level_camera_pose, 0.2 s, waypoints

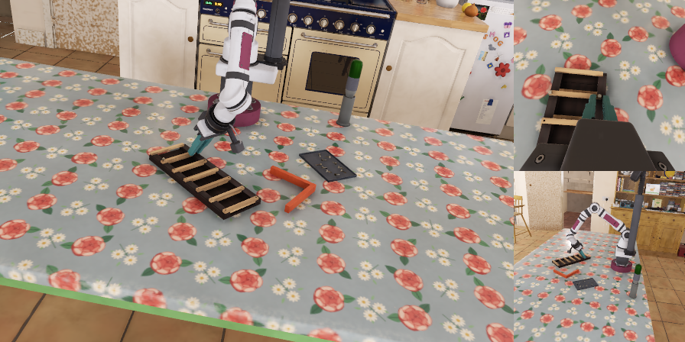R -89 610 1094, -37 82 43, 74 -2 67, 12. Camera 644, 6 51 86, 99 -12 0
R478653523463582543574498567012

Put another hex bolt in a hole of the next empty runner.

R478651523
